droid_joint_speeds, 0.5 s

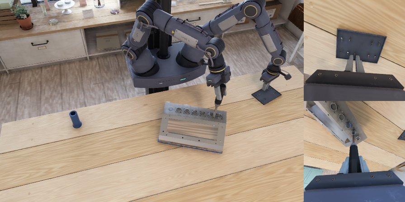R joints -38 42 -2 70 -20 59 12, 548 84 275, 33 18 -93, -50 87 0, 28. L joints 17 33 -35 98 7 39 149, 364 504 29, 0 0 -100, 34 -94 0, 7. Torso joints 457. Base. Camera 1204 -411 1092, -64 17 -75, 27 96 -1

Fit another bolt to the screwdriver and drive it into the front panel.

[0.01, 0.01, 0.00, 0.01, 0.00, -0.02, 0.00, 1.00, 0.00, 0.00, 0.00, 0.00, 0.00, 0.00, 0.00, 0.92, 0.000, 0.000, 0.000, 0.000]
